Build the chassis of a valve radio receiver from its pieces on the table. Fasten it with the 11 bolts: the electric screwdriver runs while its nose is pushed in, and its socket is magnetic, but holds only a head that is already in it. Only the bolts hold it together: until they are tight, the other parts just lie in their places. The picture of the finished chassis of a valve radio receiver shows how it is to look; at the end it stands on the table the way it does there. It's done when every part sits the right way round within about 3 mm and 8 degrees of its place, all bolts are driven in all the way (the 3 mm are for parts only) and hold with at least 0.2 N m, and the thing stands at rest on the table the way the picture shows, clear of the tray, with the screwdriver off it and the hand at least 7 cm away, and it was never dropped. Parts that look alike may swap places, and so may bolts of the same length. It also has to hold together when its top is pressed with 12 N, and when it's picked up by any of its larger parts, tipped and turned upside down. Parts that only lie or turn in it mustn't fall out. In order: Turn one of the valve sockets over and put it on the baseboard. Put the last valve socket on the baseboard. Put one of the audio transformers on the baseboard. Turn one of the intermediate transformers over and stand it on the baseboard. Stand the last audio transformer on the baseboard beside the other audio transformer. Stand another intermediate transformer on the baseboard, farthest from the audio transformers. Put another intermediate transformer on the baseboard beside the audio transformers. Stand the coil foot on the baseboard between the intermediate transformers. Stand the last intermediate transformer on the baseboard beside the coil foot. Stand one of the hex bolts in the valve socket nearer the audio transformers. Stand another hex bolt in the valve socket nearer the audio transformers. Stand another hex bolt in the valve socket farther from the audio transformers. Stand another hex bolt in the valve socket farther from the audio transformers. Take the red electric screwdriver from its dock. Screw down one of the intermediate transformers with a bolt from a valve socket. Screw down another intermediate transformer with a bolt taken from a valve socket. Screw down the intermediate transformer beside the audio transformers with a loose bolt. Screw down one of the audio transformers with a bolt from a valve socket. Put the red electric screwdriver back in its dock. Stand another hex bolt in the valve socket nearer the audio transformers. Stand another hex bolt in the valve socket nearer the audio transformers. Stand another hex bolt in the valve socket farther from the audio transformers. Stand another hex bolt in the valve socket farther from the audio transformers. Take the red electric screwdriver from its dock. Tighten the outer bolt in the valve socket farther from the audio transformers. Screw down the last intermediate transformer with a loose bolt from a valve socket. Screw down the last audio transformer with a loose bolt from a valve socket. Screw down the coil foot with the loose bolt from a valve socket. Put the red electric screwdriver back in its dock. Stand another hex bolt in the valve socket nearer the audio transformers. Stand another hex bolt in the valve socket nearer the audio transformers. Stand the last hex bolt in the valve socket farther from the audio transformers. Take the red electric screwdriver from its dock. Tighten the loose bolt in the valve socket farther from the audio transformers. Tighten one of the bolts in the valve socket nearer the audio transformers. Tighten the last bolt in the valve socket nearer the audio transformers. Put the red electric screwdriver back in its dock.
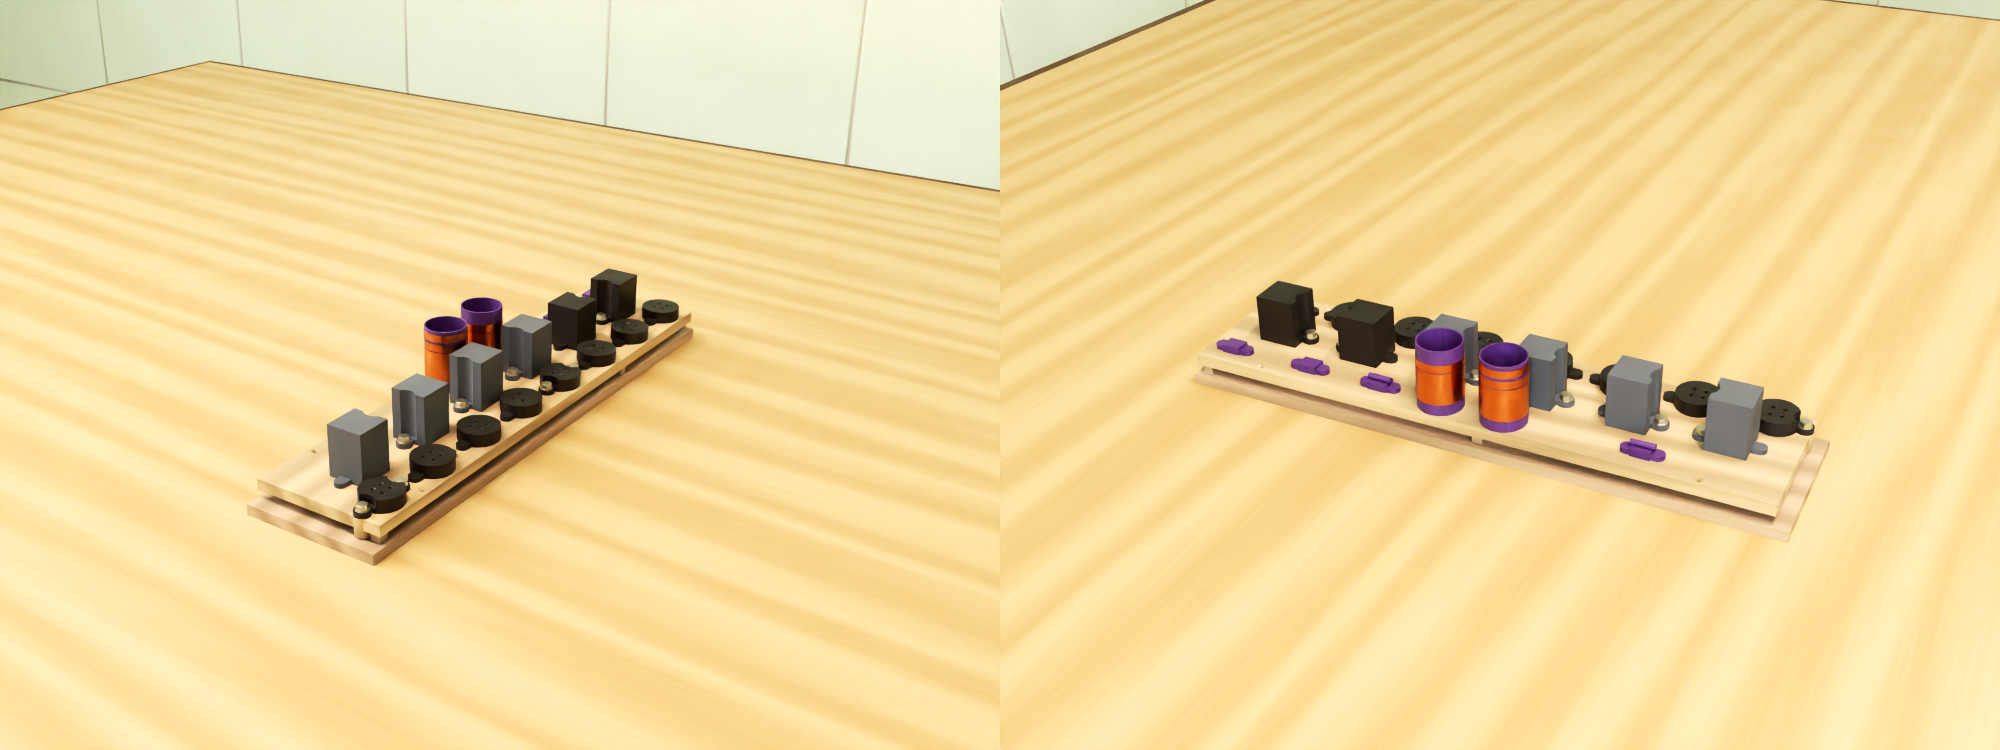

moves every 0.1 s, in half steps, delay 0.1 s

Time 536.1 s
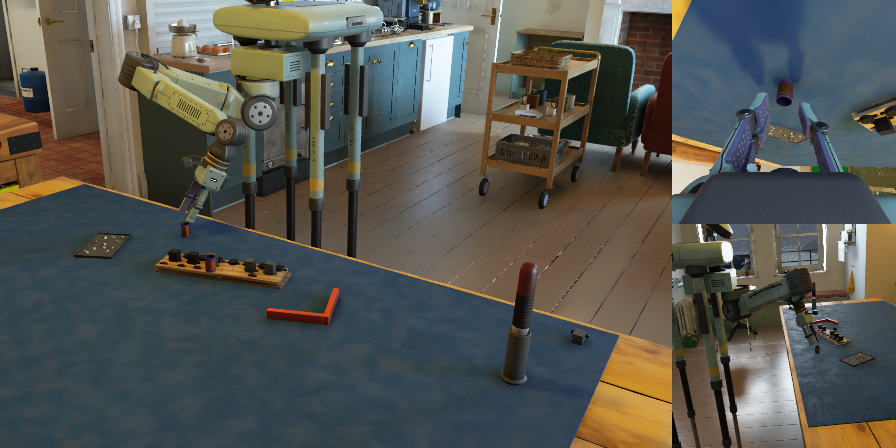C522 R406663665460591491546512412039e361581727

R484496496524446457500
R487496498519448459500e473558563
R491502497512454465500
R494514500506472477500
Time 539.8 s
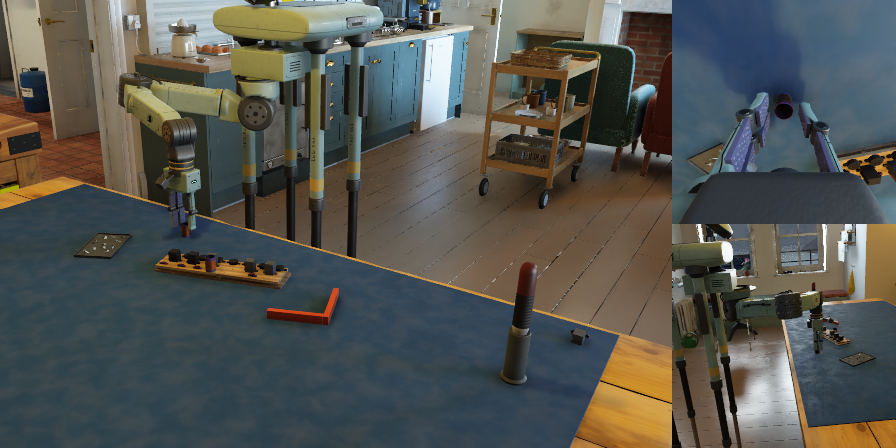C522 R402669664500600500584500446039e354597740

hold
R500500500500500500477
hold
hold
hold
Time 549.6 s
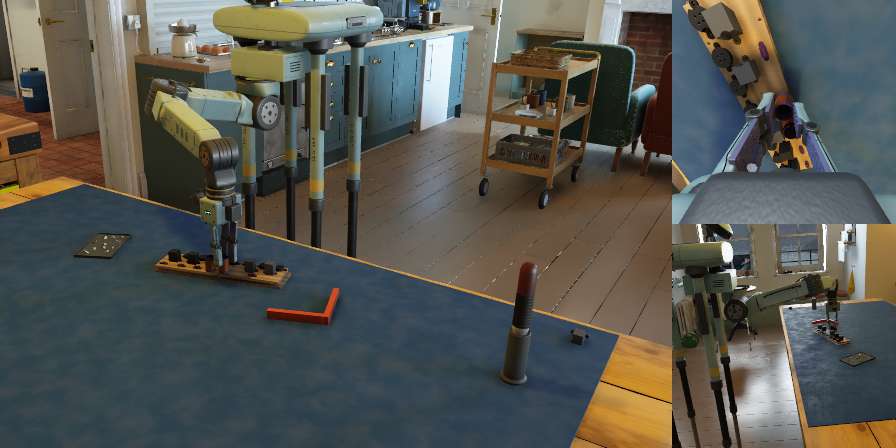C522 R438665601500600501444500417022e393590678

hold
R500502500
R500504500
hold
hold
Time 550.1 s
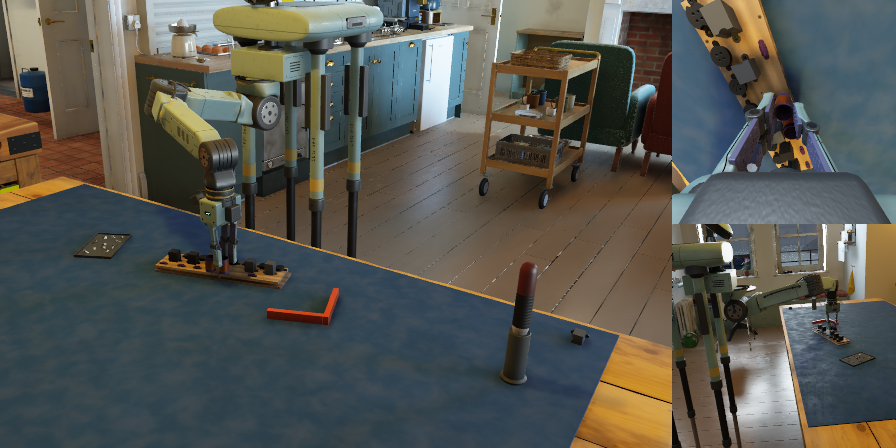C522 R438665602500600501444500417022e392591678

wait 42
R500502500
R500500500500500500514
R500498500500500500507
hold
hold
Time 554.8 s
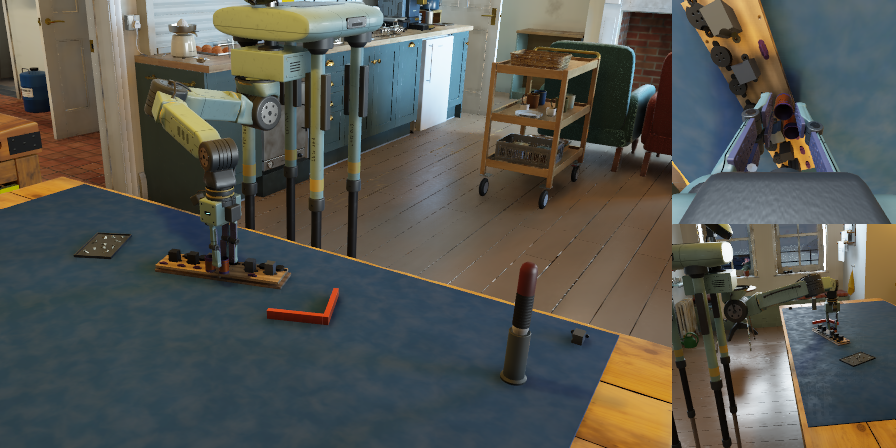C522 R438665602500600501444500417030e392591678

hold
R500492500
R500478500
R500470500
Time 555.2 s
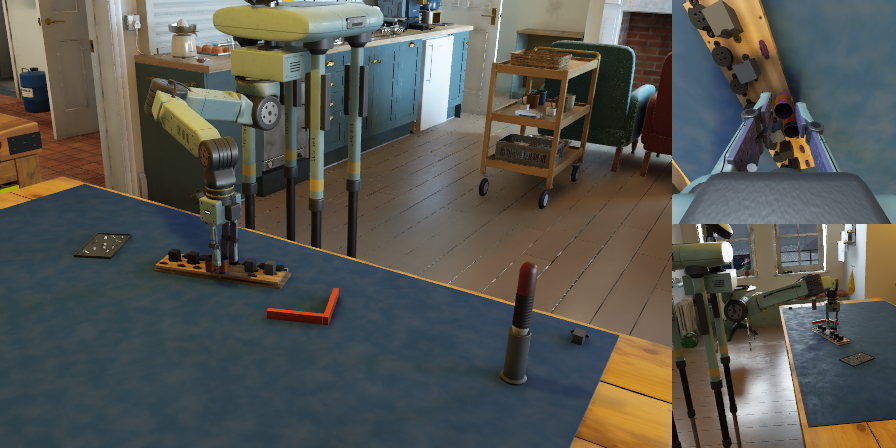C522 R438664602500600501444500417030e392590678

R501472502
R502482501
hold
R500500500
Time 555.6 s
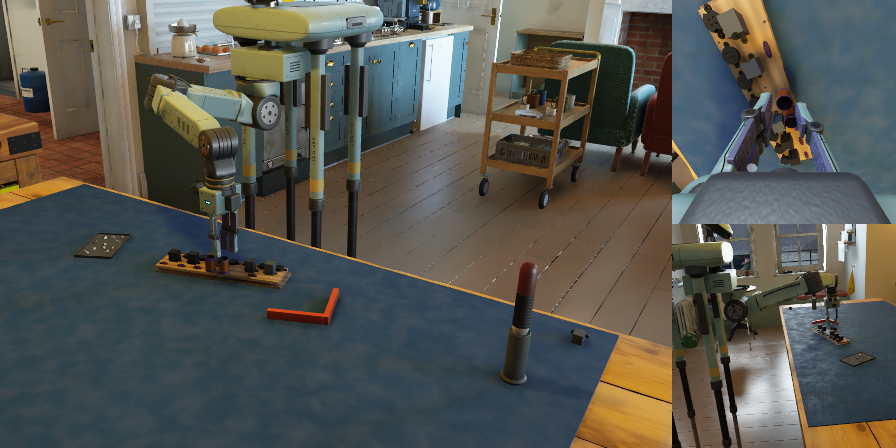C522 R438659602500600501444500417030e392587679

hold
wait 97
B500502500
B501505500
B502509500
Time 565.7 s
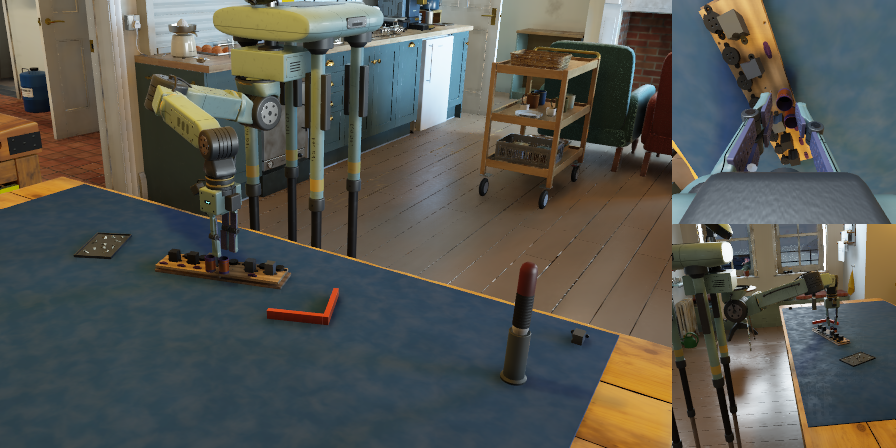C522 R439659602500600501444500417030e393587679

B503513500
B504517500
B505520500
B505523500
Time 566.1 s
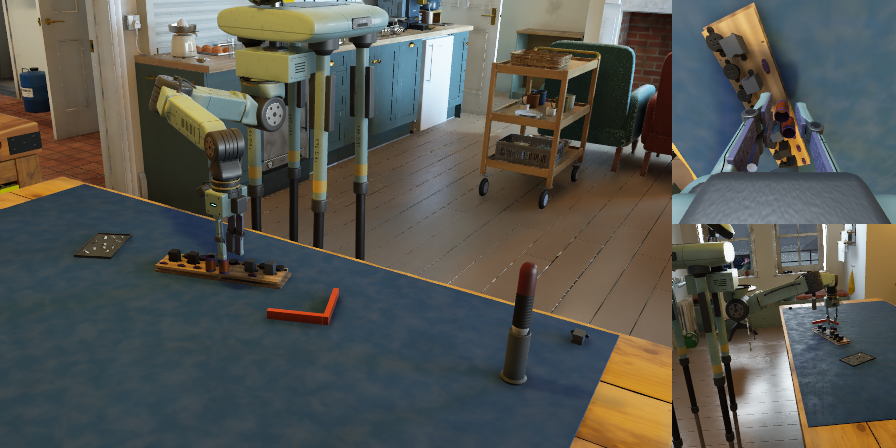C522 R443659597500600501444500417030e396587675

B506526499
B506528499
B507531500
B508533500
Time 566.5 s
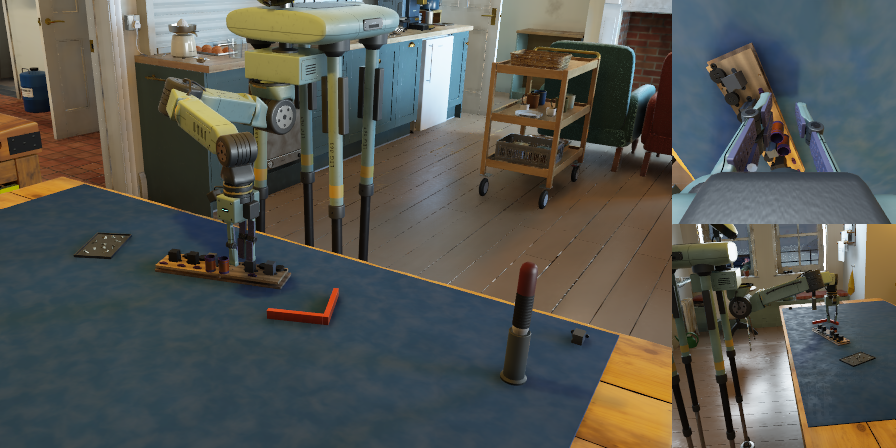C522 R451659589500600501444500417030e404587667

B508536500
B509539499
B509540500
B509541500
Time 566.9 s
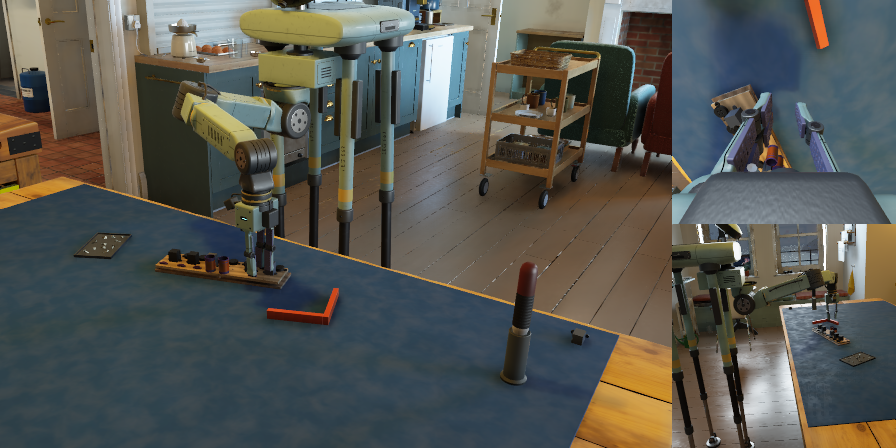C522 R463659577500600501444500417030e416588656

B510543500
B510544499
B510545499
B510544500
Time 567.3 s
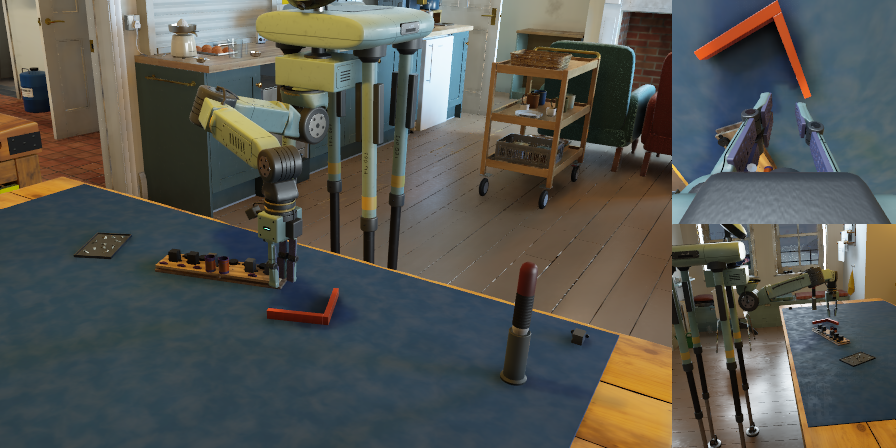C522 R476659563500600501444500417030e429587642

B510544500
B510545499
B510544499
B510543500
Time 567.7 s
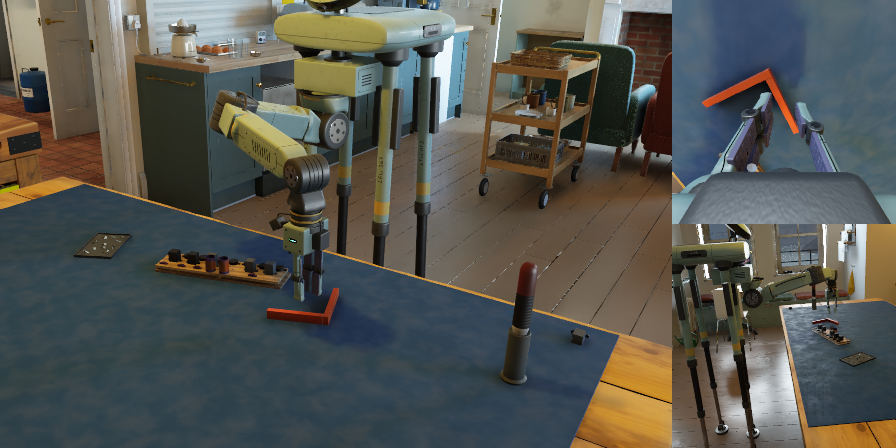C522 R492659548500600501444500417030e447587625

B509541500
B509540500
B509539499
B509537500
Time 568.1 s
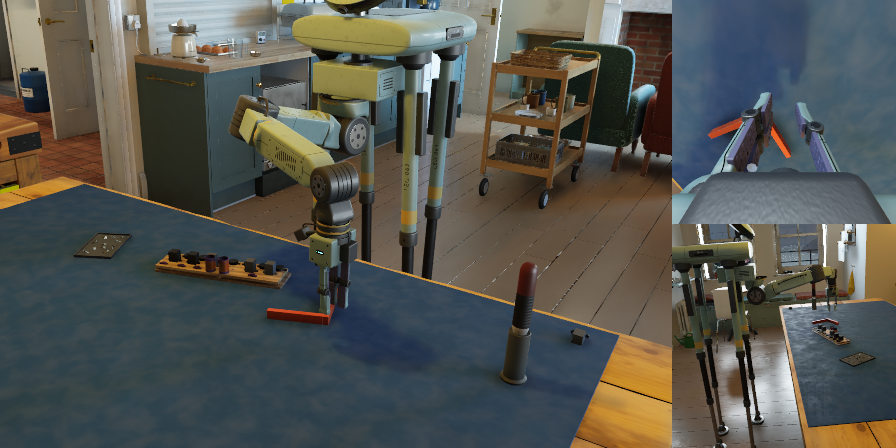C522 R503659536500600501444500417030e456587615

B508535500
B507532500
B506530499
B506527499
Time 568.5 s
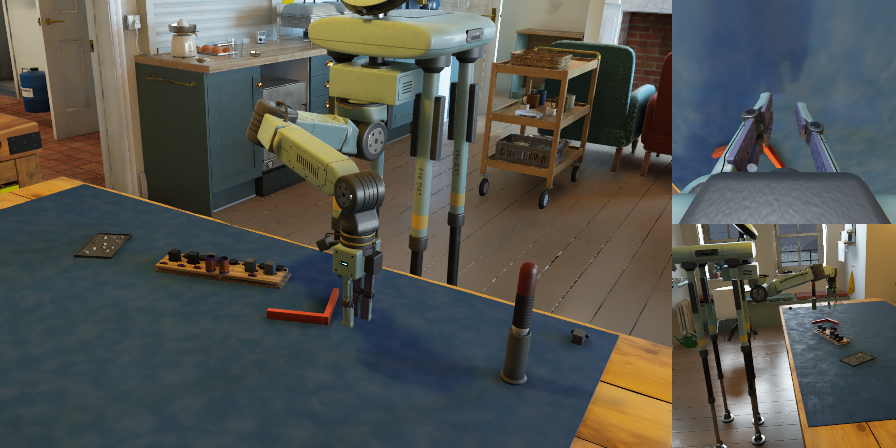C522 R514659526500600501444500417030e467587604

B506524500
B505520500
B504517500
B503514500
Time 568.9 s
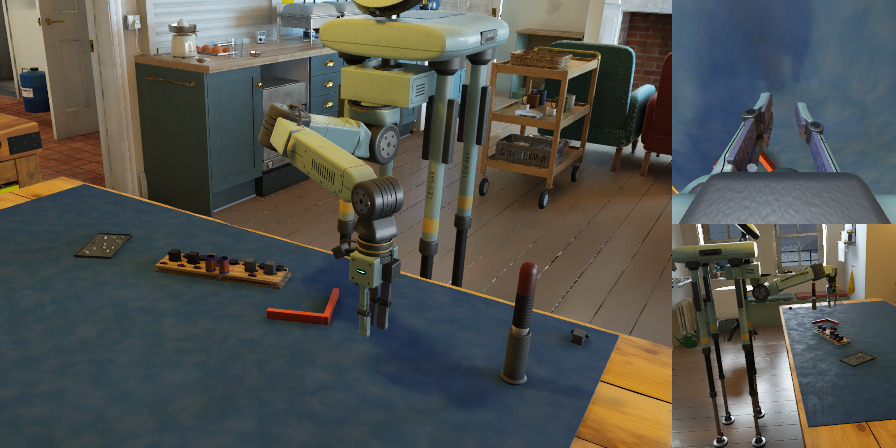C522 R521659518500600501443500418030e476587595

B502511500
B501507500
B501503500
hold
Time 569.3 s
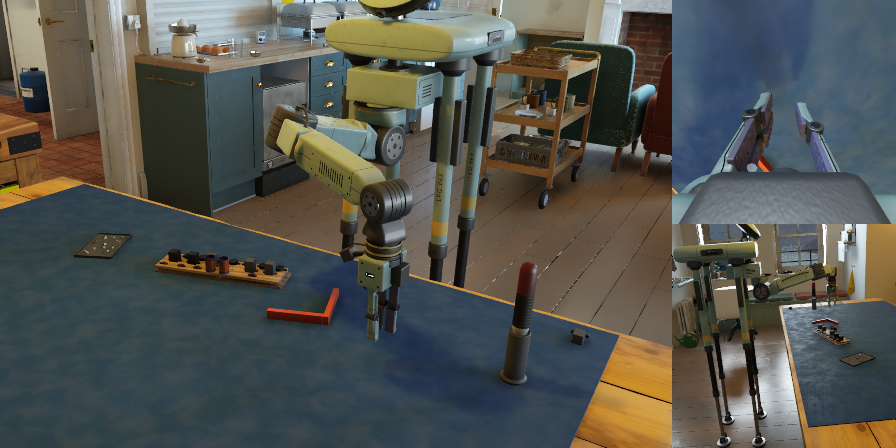C522 R524659515500600501443500418030e478587593

hold
hold
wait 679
R502500501500500500505
R510498512500494500500
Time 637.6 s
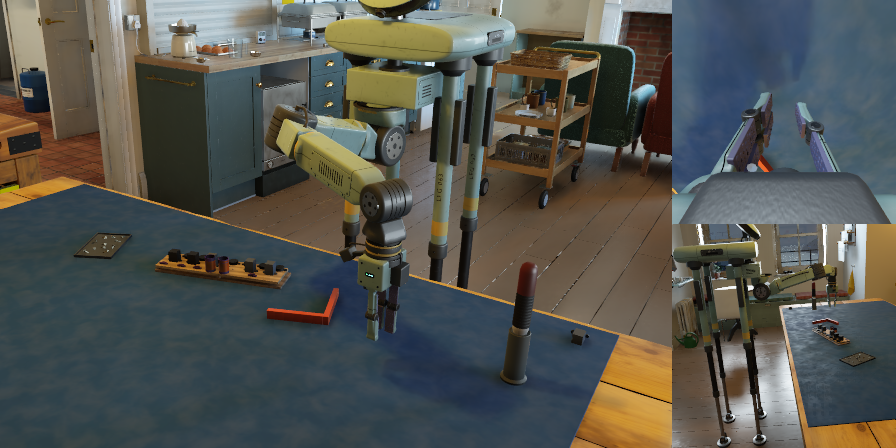C522 R524659515500600501443500418030e478587593

R522498525502488499500
R536496541503482497500
R549496556503474497500
R559496570503468497500
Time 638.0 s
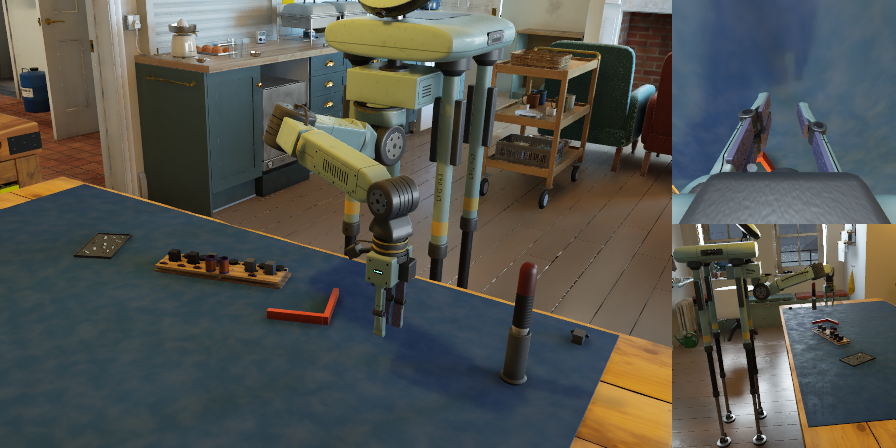C522 R528658521501600502450502413035e477586594

R565496576505466494500
R566496580506466494500
R563492577506466494500
R570494577505462494500
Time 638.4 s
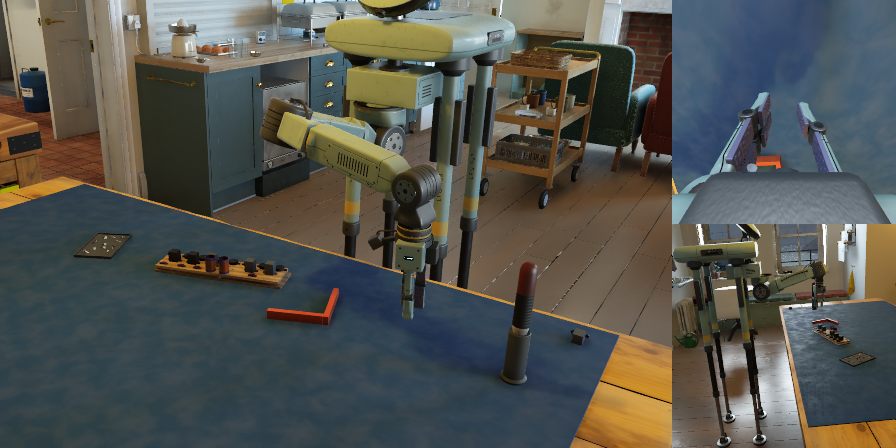C522 R542658537503600505473505404035e476584596

R575496573504460493500
R579496561506460492500e521514479
R586494549506460492500
R597494535503458491500
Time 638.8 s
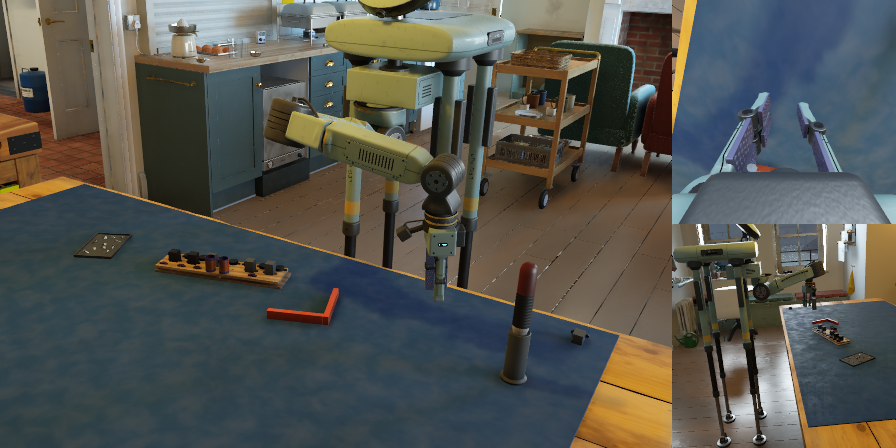C522 R558656552506599509503508400035e478584594

R605492522503456491500
R602494504503458491500
R596496487503460489500
R595498475503462489500
